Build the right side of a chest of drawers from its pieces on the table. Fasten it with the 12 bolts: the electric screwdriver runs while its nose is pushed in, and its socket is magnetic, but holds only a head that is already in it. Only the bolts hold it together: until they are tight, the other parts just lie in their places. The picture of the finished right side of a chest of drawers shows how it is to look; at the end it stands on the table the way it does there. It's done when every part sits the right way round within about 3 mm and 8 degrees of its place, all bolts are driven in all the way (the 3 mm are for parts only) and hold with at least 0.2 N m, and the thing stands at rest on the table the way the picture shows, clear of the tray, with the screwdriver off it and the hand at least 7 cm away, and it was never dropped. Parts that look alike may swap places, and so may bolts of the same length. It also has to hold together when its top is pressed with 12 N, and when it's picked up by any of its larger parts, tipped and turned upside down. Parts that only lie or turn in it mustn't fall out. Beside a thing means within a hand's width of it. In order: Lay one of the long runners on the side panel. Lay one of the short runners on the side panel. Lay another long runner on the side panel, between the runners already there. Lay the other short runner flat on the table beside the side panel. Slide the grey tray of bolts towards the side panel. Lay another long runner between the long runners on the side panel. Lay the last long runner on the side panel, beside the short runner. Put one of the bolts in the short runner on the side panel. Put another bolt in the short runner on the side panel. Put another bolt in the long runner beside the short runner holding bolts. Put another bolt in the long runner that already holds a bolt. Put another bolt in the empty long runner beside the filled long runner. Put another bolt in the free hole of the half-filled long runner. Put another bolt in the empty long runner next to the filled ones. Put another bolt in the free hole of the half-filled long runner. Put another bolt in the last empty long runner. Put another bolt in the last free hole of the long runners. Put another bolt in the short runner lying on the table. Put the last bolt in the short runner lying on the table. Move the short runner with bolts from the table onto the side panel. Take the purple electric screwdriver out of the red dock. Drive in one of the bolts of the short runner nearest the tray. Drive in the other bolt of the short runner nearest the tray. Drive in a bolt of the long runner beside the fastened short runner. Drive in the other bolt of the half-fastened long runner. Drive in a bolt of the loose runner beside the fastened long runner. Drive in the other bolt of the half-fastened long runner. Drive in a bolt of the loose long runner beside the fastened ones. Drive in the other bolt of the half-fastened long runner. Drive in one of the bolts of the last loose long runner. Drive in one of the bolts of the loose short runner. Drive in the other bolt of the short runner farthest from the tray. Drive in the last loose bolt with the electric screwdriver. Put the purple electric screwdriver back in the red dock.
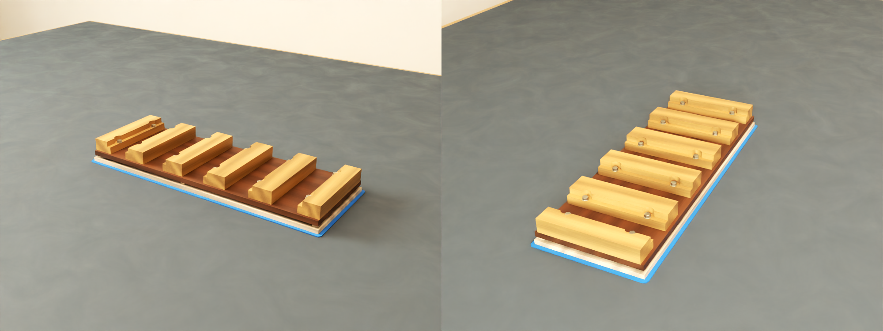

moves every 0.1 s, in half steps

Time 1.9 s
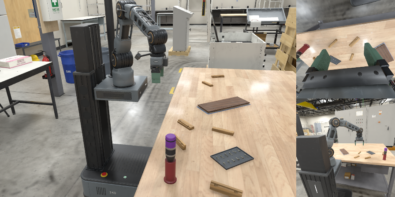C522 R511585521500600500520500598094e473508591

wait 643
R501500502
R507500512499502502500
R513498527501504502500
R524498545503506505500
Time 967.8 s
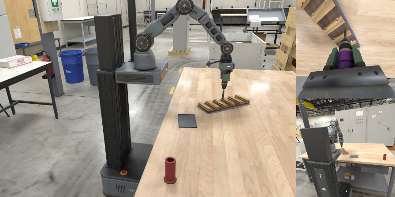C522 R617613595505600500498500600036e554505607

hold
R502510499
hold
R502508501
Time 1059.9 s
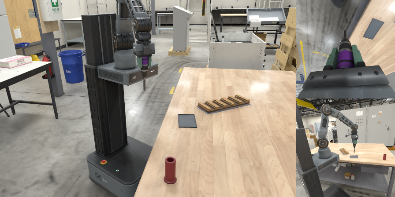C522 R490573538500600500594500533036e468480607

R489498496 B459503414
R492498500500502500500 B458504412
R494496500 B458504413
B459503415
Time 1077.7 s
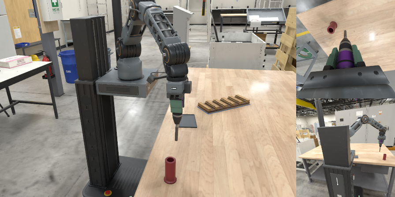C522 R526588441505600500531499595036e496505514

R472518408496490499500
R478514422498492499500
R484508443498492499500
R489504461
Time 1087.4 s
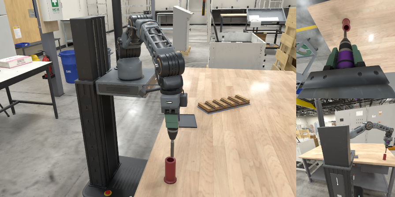C522 R520592422506600499524500597036e494522501

R497500503
R496506507
R493514508
R495528509
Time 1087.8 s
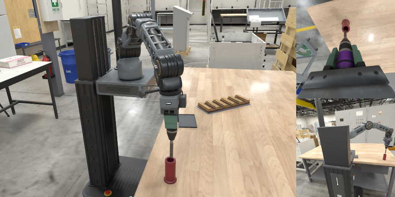C522 R519594423506600499524500597036e494521502

R496538507
R498550506
R499556502
R499556502
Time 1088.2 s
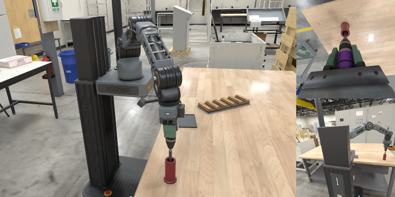C522 R518603424506600499524500597036e494524500

R500552500
R500544500
R500534500
R500522500
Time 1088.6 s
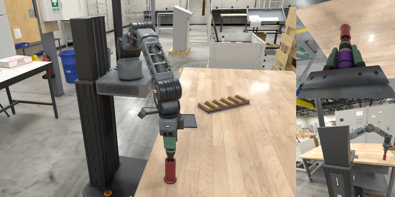C522 R518613424506600499524500597036e494529499

R499516502
R500510500
R498508499
R498506499
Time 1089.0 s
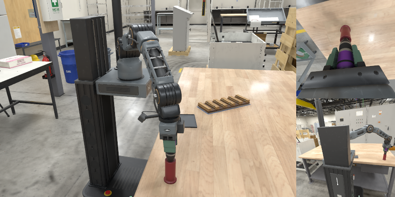C522 R518617424506600499524500597036e495531498

hold
hold
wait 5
R500502500500500500522
hold
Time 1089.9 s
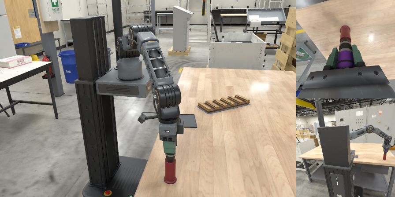C522 R518618424506600499524499597036e494532498

hold
hold
hold
hold
hold
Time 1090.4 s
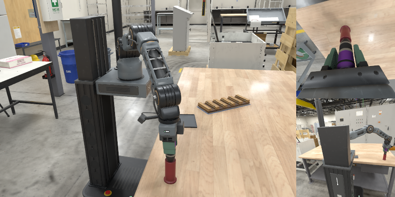C522 R518618424506600499524499597047e494532498

R500500500
hold
hold
R500498500
R500492500
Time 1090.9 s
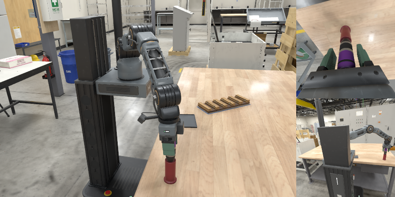C522 R518618424506600499524499597058e494532498

R500482500
R499468502
R499454502
R500440500
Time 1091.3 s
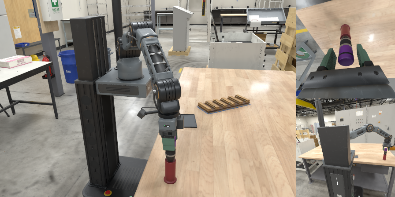C522 R518613424506600499524499597058e494528499

R502434499
R502438499
R502444501
R499460502
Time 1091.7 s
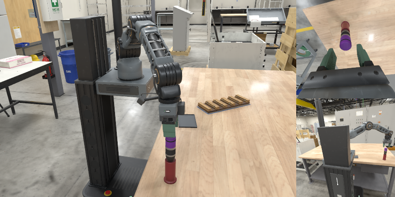C522 R518599424506600499524500597058e494522501

R500474500
R500488500
hold
hold
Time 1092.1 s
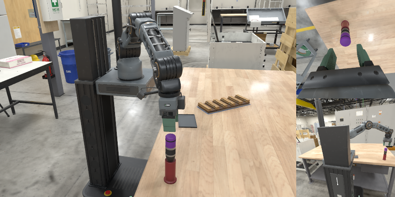C522 R518595424506600499524499597058e493520502

hold
hold
hold
hold
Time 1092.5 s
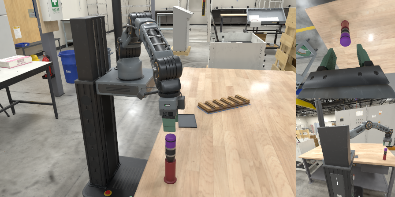C522 R518595424506600499524499597058e493520502

hold
hold
hold
hold
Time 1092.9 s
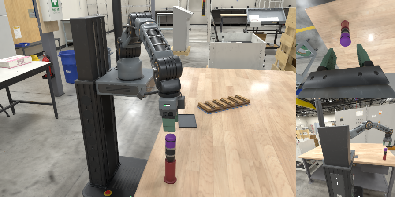C522 R518595424506600499524499597058e493520502

done
